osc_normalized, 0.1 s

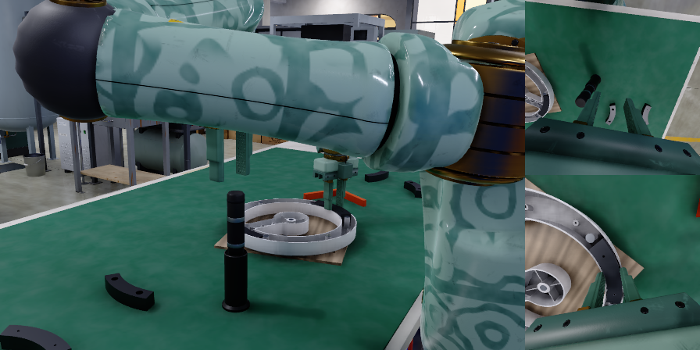R 484 -400 53, 0 0 -100, -41 -91 0, 28. L 411 141 262, 0 0 -100, 13 99 0, 42. Base. Camera 33 648 417, 52 -82 -25, -84 -54 1

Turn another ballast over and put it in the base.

[-0.004, -0.002, 0.001, 0.000, 0.000, 0.000, 0.98, 0.000, 0.000, 0.000, 0.000, 0.000, 0.000, 0.23, 0.000, 0.000, 0.000]
